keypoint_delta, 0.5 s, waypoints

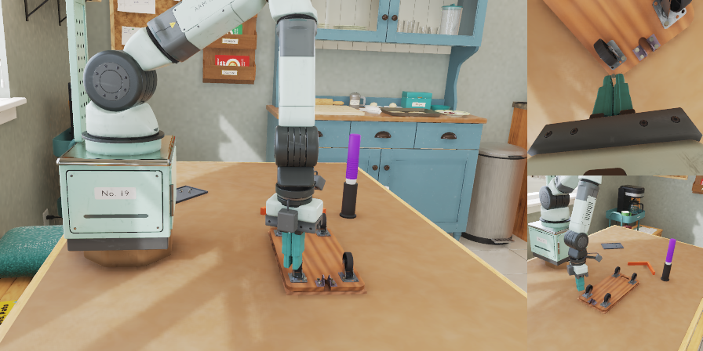R 71 386 827, 4 100 6, 92 -1 -38, 6. Camera 453, 1 26 97, 100 -4 0

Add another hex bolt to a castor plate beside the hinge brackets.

R498511497504500499493500503
